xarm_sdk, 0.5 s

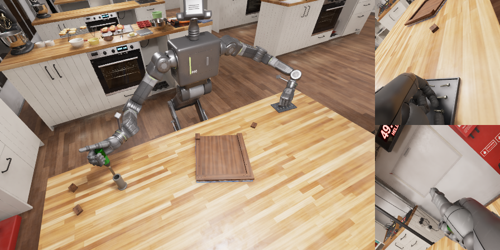R 492 -658 288, 97 -26 -1, -26 -97 0, 0, tips 65 95 80, 22 47 76, 5 45 76, -12 44 76, -30 50 78. L 321 523 -1, 3 -4 -100, -50 87 -5, 3, tips 18 -34 106, 19 -60 108, 6 -43 74, -10 -40 66, -21 -39 59. Base. Camera 1011 -471 850, -68 25 -69, 41 91 -7
right.set_servo_cartesian([491.9, -658.2, 288.5, 165.8, -89.6, -0.9])
right.set_gripper_position(0)
right.move_thumb(65.3, 95.4, 79.8)
right.move_index(21.8, 46.8, 76.2)
right.move_middle(4.9, 44.9, 75.8)
right.move_ring(-11.7, 43.8, 75.7)
right.move_little(-29.7, 50.2, 78.4)
left.set_servo_cartesian([320.5, 523.0, -1.3, -176.9, 0.3, -150.1])
left.set_gripper_position(24)
left.move_thumb(17.7, -34.0, 106.0)
left.move_index(18.5, -60.1, 108.0)
left.move_middle(6.2, -43.4, 74.0)
left.move_ring(-10.0, -39.9, 65.9)
left.move_little(-20.9, -38.9, 59.5)
base.move(0.0, 0.0, 0.0)

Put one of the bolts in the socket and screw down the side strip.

right.set_servo_cartesian([492.0, -657.9, 289.0, 170.3, -89.2, -5.3])
right.move_thumb(63.9, 95.9, 79.4)
right.move_index(21.9, 46.8, 73.7)
right.move_middle(4.9, 45.3, 72.3)
right.move_ring(-11.8, 43.7, 73.5)
right.move_little(-29.6, 50.8, 78.4)
left.set_servo_cartesian([319.8, 522.8, -4.0, -176.9, 0.2, -150.1])
left.set_gripper_position(4)
left.move_thumb(18.3, -40.7, 102.7)
left.move_index(19.5, -52.9, 104.5)
left.move_middle(6.2, -43.4, 69.9)
left.move_ring(-10.0, -40.3, 62.0)
left.move_little(-20.9, -38.9, 56.5)
base.move(0.0, -0.1, 0.0)
